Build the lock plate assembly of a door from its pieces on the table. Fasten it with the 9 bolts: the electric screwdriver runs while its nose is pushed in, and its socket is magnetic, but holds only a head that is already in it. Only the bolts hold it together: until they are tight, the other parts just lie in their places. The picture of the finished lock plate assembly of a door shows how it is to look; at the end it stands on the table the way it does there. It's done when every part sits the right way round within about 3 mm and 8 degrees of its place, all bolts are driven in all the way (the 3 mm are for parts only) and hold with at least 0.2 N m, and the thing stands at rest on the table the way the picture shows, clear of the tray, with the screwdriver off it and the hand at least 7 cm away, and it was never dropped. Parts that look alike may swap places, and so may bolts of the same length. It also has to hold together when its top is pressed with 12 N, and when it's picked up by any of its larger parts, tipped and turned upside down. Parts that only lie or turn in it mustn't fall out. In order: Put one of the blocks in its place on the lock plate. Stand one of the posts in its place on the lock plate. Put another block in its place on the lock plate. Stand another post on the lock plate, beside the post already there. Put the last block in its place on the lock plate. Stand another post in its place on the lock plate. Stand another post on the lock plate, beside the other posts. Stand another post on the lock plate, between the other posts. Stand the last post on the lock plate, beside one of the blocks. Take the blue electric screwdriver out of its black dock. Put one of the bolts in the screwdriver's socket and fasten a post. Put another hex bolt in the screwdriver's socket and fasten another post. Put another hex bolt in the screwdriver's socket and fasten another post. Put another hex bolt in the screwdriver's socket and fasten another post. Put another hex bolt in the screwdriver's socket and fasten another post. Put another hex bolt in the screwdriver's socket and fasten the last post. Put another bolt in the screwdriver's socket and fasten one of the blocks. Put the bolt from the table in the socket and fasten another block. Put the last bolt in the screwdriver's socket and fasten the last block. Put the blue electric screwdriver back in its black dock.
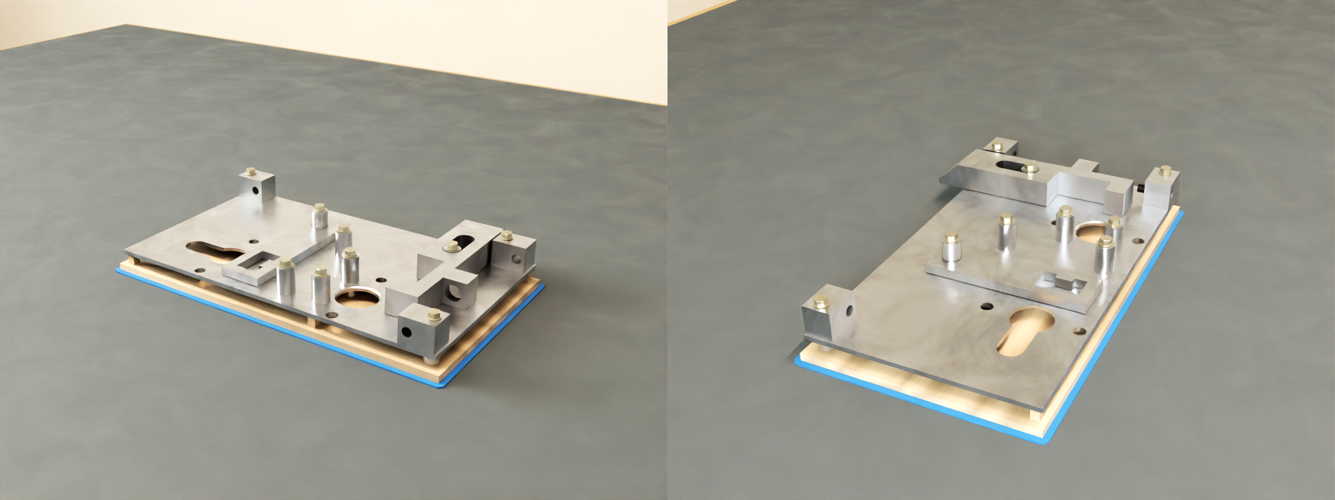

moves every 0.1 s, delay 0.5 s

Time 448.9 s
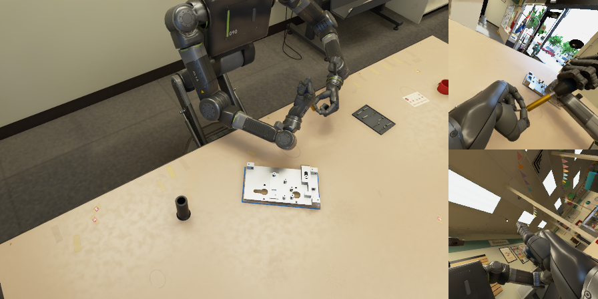C550 R567702500479462590584446497000t567594579i521547584m505541580r488537577l471548578e493734500 L590742501417537458454498589000t518462606i520448608m506456569r490459562l479460556e616721620

hold
hold
hold
hold
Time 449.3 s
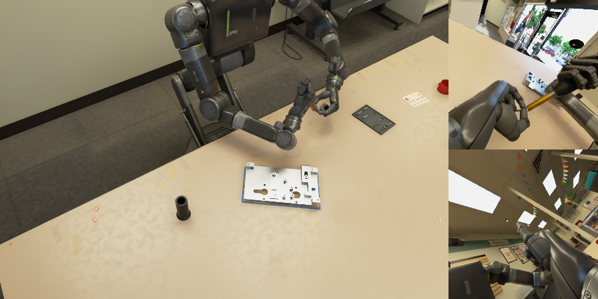C550 R567702500479461590584446497000t567594579i521547584m505541580r488537576l471547578e493734500 L590742501417537458454498589000t518462606i520448608m506456569r490459562l479460556e615721620

hold
Rr500500496
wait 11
L499500500
L500501501
L500502501503501503500
L500502501507501509500
L500503501510502513500
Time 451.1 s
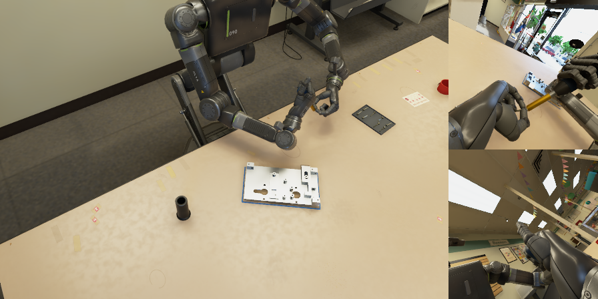C550 R567702500479461590584446497000t567594579i521547584m505541580r488537576l471547578e493734500 L590743501417537458454498589000t518462606i519448608m506456569r490459562l479460556e615721620

L499503501512502514500
L500502500512502513500
L500502500511502512500
L499502501510502511500
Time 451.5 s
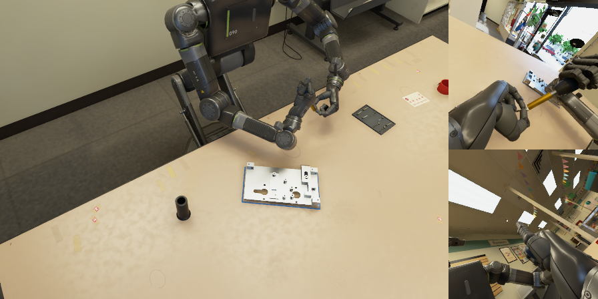C550 R567702500479462590584446497000t567594579i521547584m505541580r488537576l471547578e494734500 L590743501416535460455494589000t518462606i519448608m506456569r490459562l479460556e615721620

L499501501509501509500
L500500500507501506500
hold
hold
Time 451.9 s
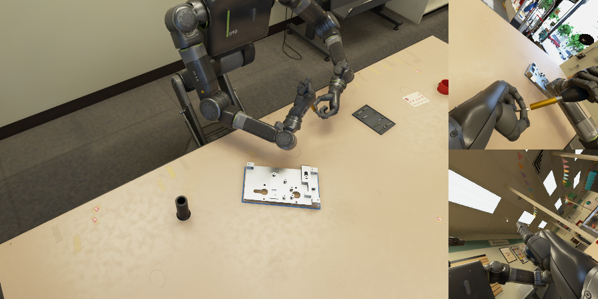C550 R567702500479462590584446497000t567594579i521547584m505541580r488537576l471547578e494734500 L591745501408522468462468587000t518462606i519448608m506456569r490459562l479460556e618720616

hold
hold
hold
hold
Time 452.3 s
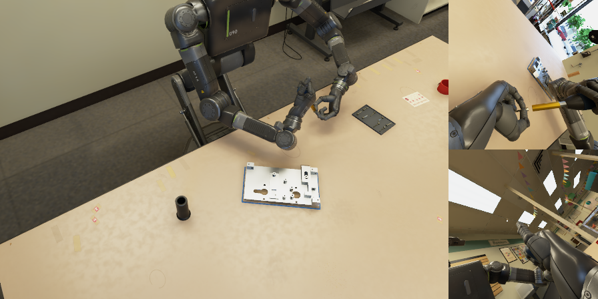C550 R567702500479462590584446497000t567594579i521547584m505541580r488537576l471547578e494734500 L591745502406516471467456583000t518462606i519448608m506456569r490459562l479460556e619720614

Li500503498
hold
hold
hold
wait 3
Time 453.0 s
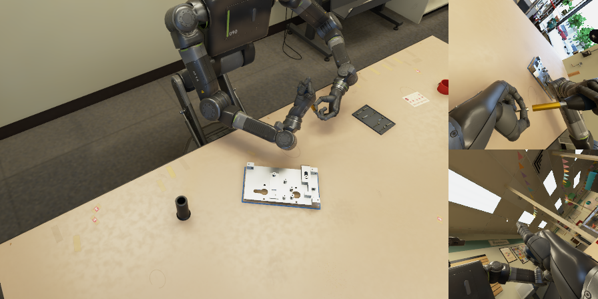C550 R567702500479462590584446497000t567594579i521547584m505541580r488537576l471547578e494734500 L591745502406516471467456584000t518462606i519448608m506456569r490459562l479460556e619720614

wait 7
L499498501
L498497500499499500500
L498496499
L498495499499499499500
L498495499498499499500
L498496499
L498497499
L498497499
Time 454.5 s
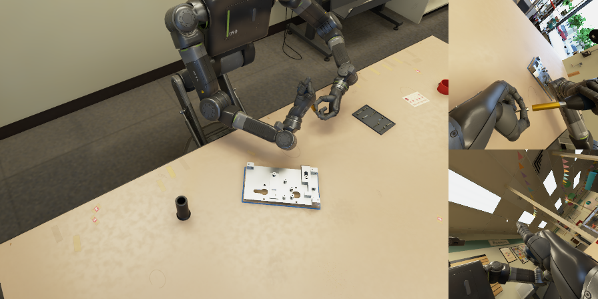C550 R567702500479462590584446497000t567594579i521547584m505541580r488537576l471547578e494734500 L591745501406516470466457584000t518462606i519448608m506456569r490459562l479460556e619720614

hold
L498498500
L498498500
L497499500
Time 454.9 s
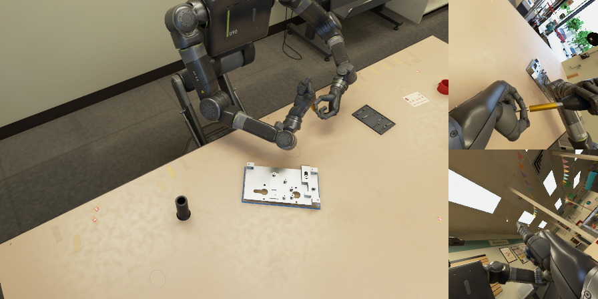C550 R567702500479462590584446497000t567594579i521547584m505541580r488537576l471547578e494734500 L590743501406516469465459584000t518462606i519448608m506456569r490459562l479460556e619720614

hold
L496500500
hold
L496500500
